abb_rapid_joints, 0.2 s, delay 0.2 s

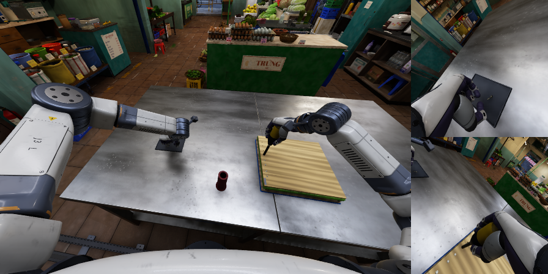R joints 29 58 -21 120 58 -77 24, 514 -283 163, 0 6 -100, 97 26 2, 27, tips 15 24 124, 24 65 125, 6 66 125, -10 43 56, -22 42 51. L joints 94 21 -126 91 61 -78 132, 592 172 27, 0 1 -100, -63 -78 -1, 3, tips 17 -34 106, 18 -60 108, 6 -43 74, -10 -40 66, -22 -39 60. Torso joints 650. Base. Head 0 48. Camera 128 0 600, 67 0 -74, 0 -100 0
T_ROB_R: MoveAbsJ [28.9,58.5,-21.2,119.6,58.0,-76.6,24.4], vmax, fine, tool0;
T_ROB_R: g_MoveTo 26.7;
T_ROB_R: Set_thumb [15.2,23.8,124.2];
T_ROB_R: Set_index [23.8,64.6,125.3];
T_ROB_R: Set_middle [5.7,66.3,125.2];
T_ROB_R: Set_ring [-10.1,43.5,55.8];
T_ROB_R: Set_little [-21.6,41.6,51.0];
T_ROB_L: MoveAbsJ [94.1,21.3,-126.2,90.8,60.6,-77.5,131.7], vmax, fine, tool0;
T_ROB_L: g_MoveTo 3.1;
T_ROB_L: Set_thumb [17.4,-33.7,106.1];
T_ROB_L: Set_index [18.2,-60.1,108.1];
T_ROB_L: Set_middle [6.2,-43.5,74.5];
T_ROB_L: Set_ring [-9.6,-40.5,65.7];
T_ROB_L: Set_little [-21.5,-39.0,59.6];
Set_torso [650.2];
Set_base [0.0,0.0,0.0];
Set_head [0.0,47.9];

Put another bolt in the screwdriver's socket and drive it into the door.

T_ROB_R: MoveAbsJ [28.1,58.4,-21.3,119.3,57.7,-75.9,24.2], vmax, fine, tool0;
T_ROB_R: g_MoveTo 11.7;
T_ROB_R: Set_thumb [17.6,53.1,114.2];
T_ROB_R: Set_index [21.7,52.7,122.1];
T_ROB_R: Set_middle [5.6,52.6,119.5];
T_ROB_R: Set_ring [-10.2,43.6,55.6];
T_ROB_R: Set_little [-20.9,40.8,51.8];
T_ROB_L: MoveAbsJ [94.0,21.1,-126.2,90.5,60.8,-77.5,131.5], vmax, fine, tool0;
T_ROB_L: g_MoveTo 3.2;
T_ROB_L: Set_thumb [17.4,-33.5,106.2];
T_ROB_L: Set_index [18.2,-60.1,108.0];
T_ROB_L: Set_middle [6.0,-43.6,73.9];
T_ROB_L: Set_ring [-9.6,-40.5,65.8];
T_ROB_L: Set_little [-21.3,-38.8,59.1];
Set_base [0.0,0.2,0.0];
